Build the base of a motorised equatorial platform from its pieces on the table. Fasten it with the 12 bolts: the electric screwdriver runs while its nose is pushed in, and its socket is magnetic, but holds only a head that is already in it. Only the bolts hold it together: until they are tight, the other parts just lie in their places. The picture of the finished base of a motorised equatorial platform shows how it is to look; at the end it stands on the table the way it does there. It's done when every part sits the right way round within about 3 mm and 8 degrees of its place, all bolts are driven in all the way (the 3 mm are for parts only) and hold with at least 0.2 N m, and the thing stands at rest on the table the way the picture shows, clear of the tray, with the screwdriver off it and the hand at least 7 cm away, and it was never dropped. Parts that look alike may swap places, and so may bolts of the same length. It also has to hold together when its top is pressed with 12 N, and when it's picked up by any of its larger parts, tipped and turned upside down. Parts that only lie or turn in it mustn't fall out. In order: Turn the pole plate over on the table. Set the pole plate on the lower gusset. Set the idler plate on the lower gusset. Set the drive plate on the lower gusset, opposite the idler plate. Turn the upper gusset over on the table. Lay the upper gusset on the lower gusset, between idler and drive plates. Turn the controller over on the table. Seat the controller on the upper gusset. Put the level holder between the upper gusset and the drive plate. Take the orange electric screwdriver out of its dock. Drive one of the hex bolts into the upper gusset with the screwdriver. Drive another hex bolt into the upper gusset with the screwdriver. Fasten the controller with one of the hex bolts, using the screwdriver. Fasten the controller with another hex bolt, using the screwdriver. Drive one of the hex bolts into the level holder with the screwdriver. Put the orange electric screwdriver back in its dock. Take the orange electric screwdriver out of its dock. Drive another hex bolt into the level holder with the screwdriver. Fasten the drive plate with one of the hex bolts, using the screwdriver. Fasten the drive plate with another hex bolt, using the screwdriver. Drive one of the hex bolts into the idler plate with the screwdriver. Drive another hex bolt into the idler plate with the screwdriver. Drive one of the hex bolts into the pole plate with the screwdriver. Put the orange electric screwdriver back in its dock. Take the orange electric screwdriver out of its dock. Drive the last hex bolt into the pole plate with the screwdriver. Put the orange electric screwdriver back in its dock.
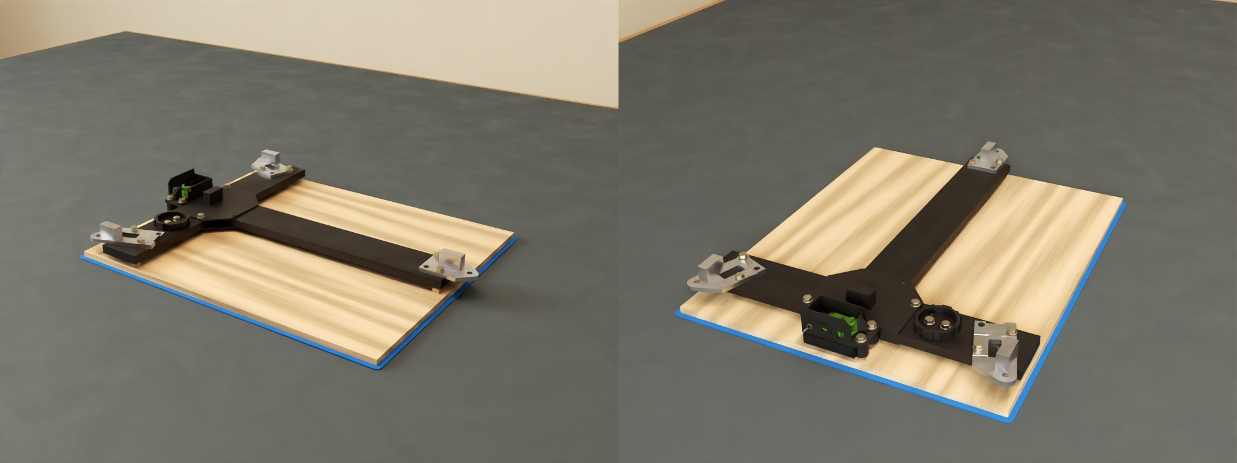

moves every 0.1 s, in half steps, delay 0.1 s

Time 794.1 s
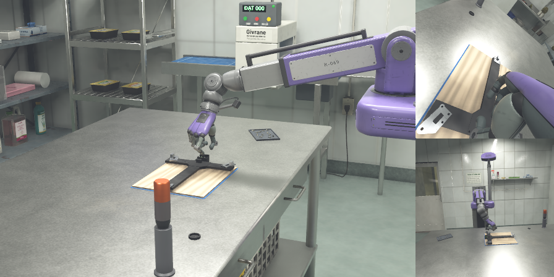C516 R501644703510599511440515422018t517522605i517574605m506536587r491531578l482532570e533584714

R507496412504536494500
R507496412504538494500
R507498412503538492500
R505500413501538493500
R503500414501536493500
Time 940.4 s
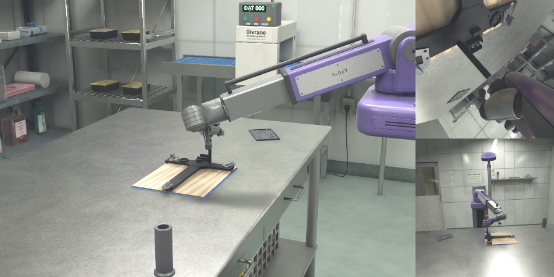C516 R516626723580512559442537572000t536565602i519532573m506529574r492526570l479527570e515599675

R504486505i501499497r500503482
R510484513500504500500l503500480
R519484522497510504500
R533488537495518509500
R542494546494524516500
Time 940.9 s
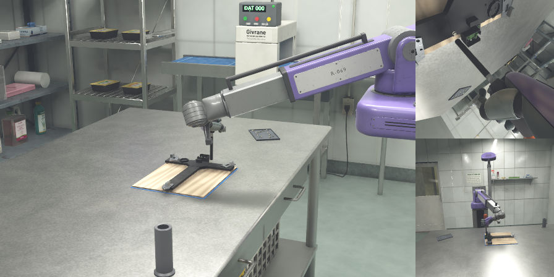C516 R518624726583513554445537575000t536566601i519532573m506529574r492526570l479527570e516596678

R549500552492528520500
R552506553490532520500
R553508550490532520500r499503482
R552510548492532520500m499500499
R551512547492532520500
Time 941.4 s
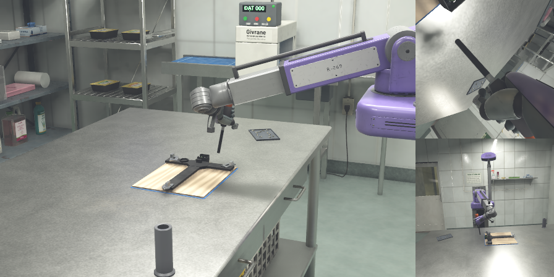C516 R532626738591531528461535585000t536566601i519532573m506529574r492525570l479527570e521591696

R548512546491532522500t498502500i500498497
R547512542491532522500
R547512542492532520500
R545512543492532520500
R544512541491532522500r500503482
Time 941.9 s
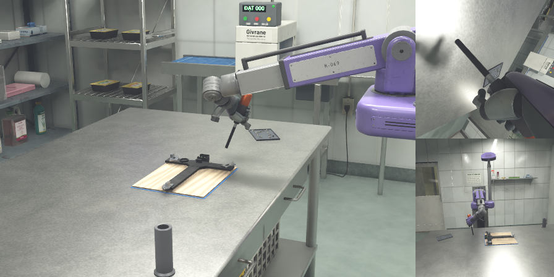C516 R544631749588548497482537591000t536565603i519531574m505529574r491525570l479527570e529587716

R543514539491532522500t499503498m501500499
R542514538492532520500
R538514537492532520500l504500480
R535514536492532521500
R532514536492532521500i501499496
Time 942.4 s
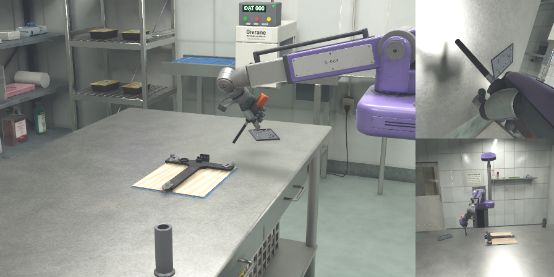C516 R555636758572561468503544590000t536565602i519531574m506529574r492525570l480527570e540584736

R530514535492532520500
R526514536492530520500t498503498
R526512536494530520500
R523512535494532520500
R523512534492532520500
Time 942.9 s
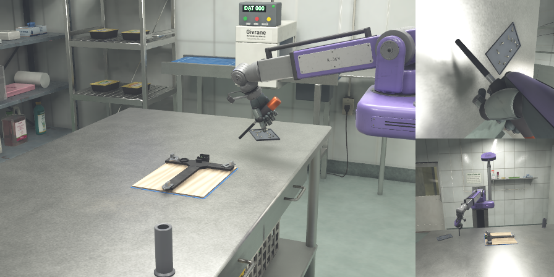C516 R561641767547569445520553583000t536565602i519531573m506529574r492525570l480527570e553584754

R520512533492532520500
R520510533492532521500
R517508532493532519500m499500499
R515508533493532519500
R513510536493532519500
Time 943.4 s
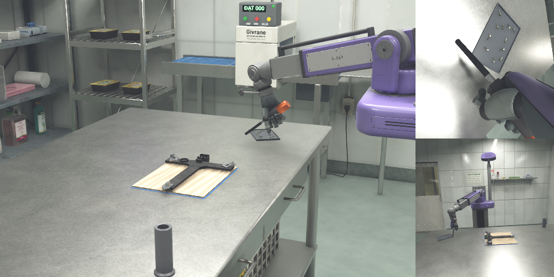C516 R565644775515569429533564569000t536565602i519531573m505529574r492525570l480527570e566585770

R512508539492532520500i501500497
R509506538492532520500l504500481
R509506538493532519500l503500481
R507506539493532519500
R505506539493532519500t498502499i500499497m501500500
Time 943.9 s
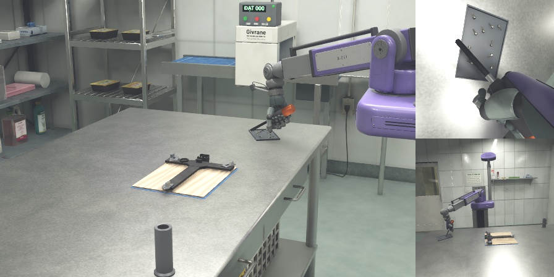C516 R566647785480562424539576552000t536565601i519532573m505529574r492525570l479527570e579587785

R505506533494528516500
R505508529495520513500
R504514522499512507500
R506516517
R504508509
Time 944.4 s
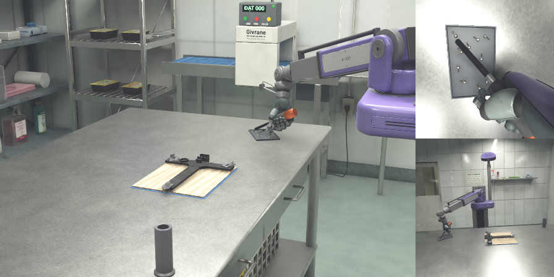C516 R566650793459555427539583541000t536565602i519532573m506529574r492525570l479527570e589592794

Rm500500499
Rl504500482
hold
hold
Rr500503482
Ri501498497
hold
hold
hold
Rm499500499
Ri501499497
hold
Rl503500482
hold
hold
Rm501500499
hold
hold
hold
hold
hold
Ri501500497
hold
hold
hold
hold
Rl504500482
Ri500499497
hold
hold
Rm499500499
hold
hold
Ri501499497
hold
hold
Rm501500499
hold
Rl503500483
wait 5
Ri501498497
hold
hold
hold
hold
Rt499503499
Rm499500499
hold
Rt498503498i500499497
hold
hold
Rl504501483
Rm501500500
hold
hold
Ri501500496m500500499
hold
Rl503500483
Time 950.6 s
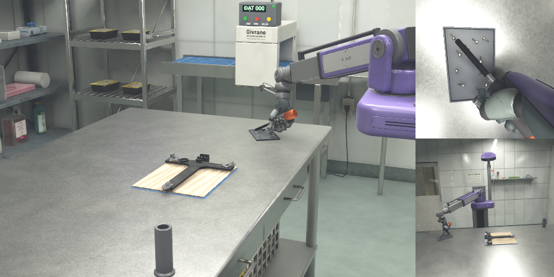C516 R566651794459556427539582541000t536565602i519532573m506529574r492526570l479527570e589593795

Rl504500483
Ri501499497l503500483
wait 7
R499498498
R495500498502504499500
R492502497504506498500
R493504499
R495504503r499502481
R493502508
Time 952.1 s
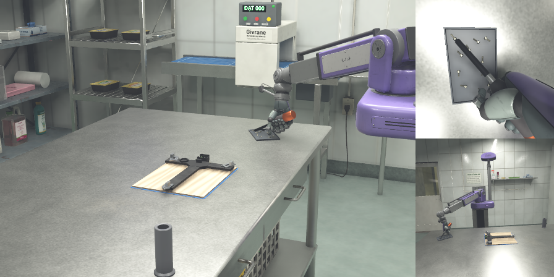C516 R564652794458557429540582541000t536565602i519532573m506529574r492525570l479527570e588594794

R489500510i500498497
R488498508500500500500
R489498505
R495498503r500503482
R500496500
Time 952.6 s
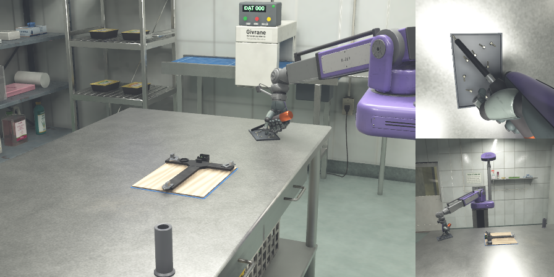C516 R562653796458557429540582542000t536565602i519531574m506529574r491525570l479527570e586594796

R504496498
R506494495i501499497
R506492495
R505492496
Rt498503499
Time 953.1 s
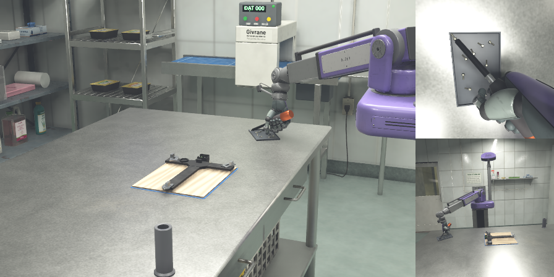C516 R562652795458556429540582541000t536565602i519531574m506529574r492525570l479527570e587594795

hold
R502498499
Ri501500497
hold
hold
hold
hold
Rr500503482
hold
Ri500499497
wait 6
Ri501498497l504500483
hold
Rt498502498
hold
hold
hold
hold
hold
Ri501499497m499500499r500503483
hold
hold
hold
Rl503500483
Rt498502500m501500499
hold
Ri501500496
hold
hold
hold
Rt498503498
hold
hold
hold
hold
Rt499503499
Ri500499497
hold
hold
hold
hold
Rt498502498
hold
hold
Ri501499497
hold
Rt498502500
hold
hold
hold
Ri501498497l504500482
hold
hold
Rm499500499
Ri501499497
hold
Rr499503483
hold
Rt499503498m501500499l503500483
Rl504500483
hold
Rr500503483
hold
Rl503500483
Ri500500497
hold
hold
hold
hold
hold
Rt498502498
hold
Rt498502499
Ri501499497
R499496498502502499500
R493496494502508499500
R488496493500512500500
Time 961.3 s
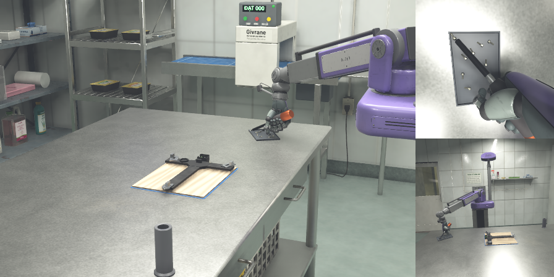C516 R563652795457556429540582541000t536565601i519532573m506529574r492525570l479527570e587593795

R485498492500514500500
R487498495500512500500m499500499
R492500502
R497502504502502499500
R499502503
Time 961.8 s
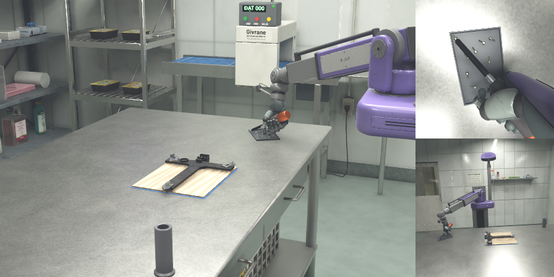C516 R559652794451556434544582537000t536565601i519532574m505529574r492525570l479527570e586594793

R500500500t498502500
R501500502m501500499
R499498503
R499498503
R497496504496502502500
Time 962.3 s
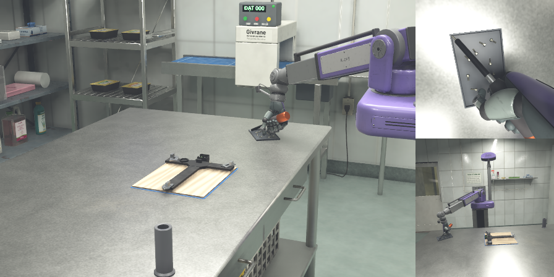C516 R559653795450557434544582537000t536565602i519532573m506529574r492525570l479527570e585594793

R495496503493506508500t498503498
R495494503490508511500r500503484
R492492502486510513500
R492492502485510516500
R494492501485508516500
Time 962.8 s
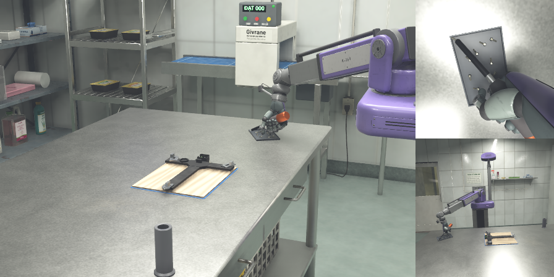C516 R557651795442548434539587529000t536565602i519532574m506529574r492525570l479527570e588595796

R495492503485508516500i500498497
R493492503485510516500l504500482
R492492502485510516500
R493492503485510516500
R495492503485508516500m500499499
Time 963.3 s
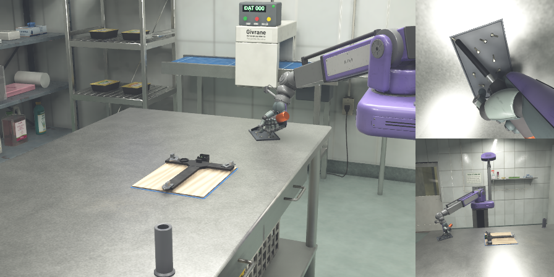C516 R555649795429531436528595514000t536565602i519531574m506529574r492525570l479527570e594599798

R495492504485508516500
R495492504488506512500i501499497l502502480
R495492504
R497492504496500502500
R500492500m500500499
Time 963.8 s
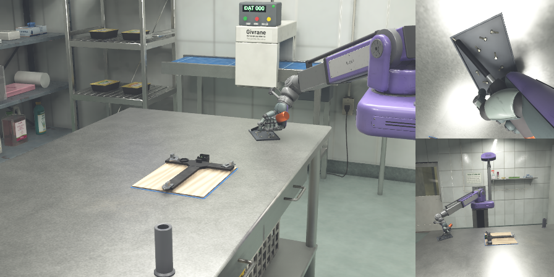C516 R554646796422516439518598503000t536565602i519531574m506528574r492525570l479527570e598602800

R502494499l504502481
R503496496
R506496493i501500497m500501499
R507496492
R506496493
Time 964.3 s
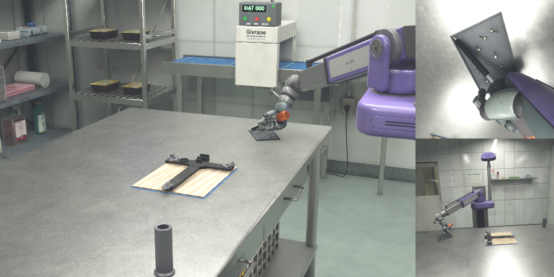C516 R554645795422515439517598502000t536565602i519531574m506528574r492525570l479527570e599602800

Rl503501481
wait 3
Rl502501481
Rt499503498m499500500
hold
Ri501499497r501503483l503501480
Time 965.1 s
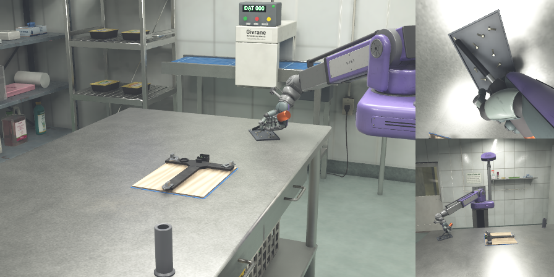C516 R555645795422515439517599502000t536565601i519532573m505529574r492525570l479527570e600602799

hold
hold
Rm501500499r500503483
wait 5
Rt498502499
hold
Rr499503483
Ri501498497l503501479
hold
hold
hold
Ri500499497
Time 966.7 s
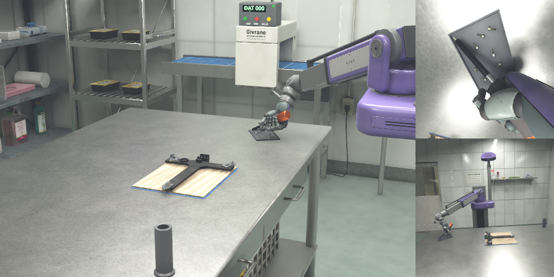C516 R555645795422515439517599502000t536565601i519531574m506529574r491525570l479527570e600602799

Rm500499499r500503483
hold
hold
hold
hold
hold
Rm500500499
Rt498503499
Ri501500497
Rm500501500
hold
hold
hold
hold
Ri501499497
Rm500500499
Rl503501478
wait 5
Rt498502499
hold
Ri501498497
Rm500499499
hold
hold
hold
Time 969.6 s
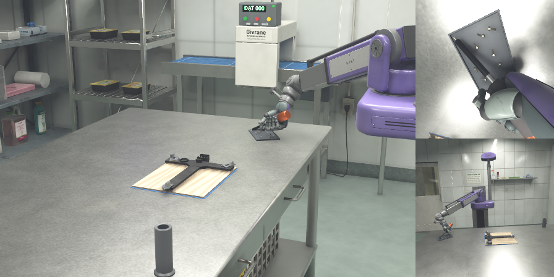C516 R555645795422515439517599502000t536565602i519531574m506528574r492525570l479527570e600602799

hold
Rt498503498
Rm500500499
hold
Ri500499497
Rm500501499
Rr501503483
hold
Rl504501478
Ri501500497r500503483
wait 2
Rl504500479
hold
Ri501499497
Rm500499500
hold
Rt499502499r499503483
R499494498
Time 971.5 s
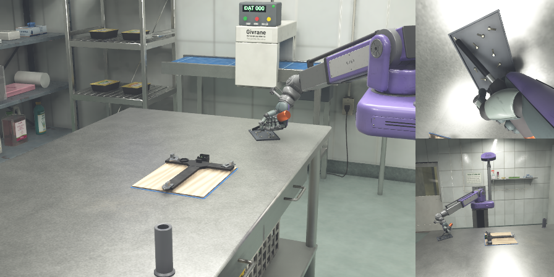C516 R555645795422515439517599502000t536566601i519532573m506528574r492525570l480527570e600602799

R496482491
R488470479498502496500l503501480
R471464458495504494500
R456462441491506491500m500501499r500503483
R443466427486508489500
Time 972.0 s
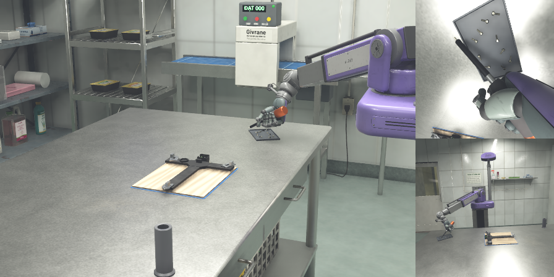C516 R550639788421515440520598499000t536565601i519532573m506528574r491525570l479527570e597597795

R438472421483510488500
R438474421485510487500
R436474422485508487500
R434474423483508488500
R434476423483508488500
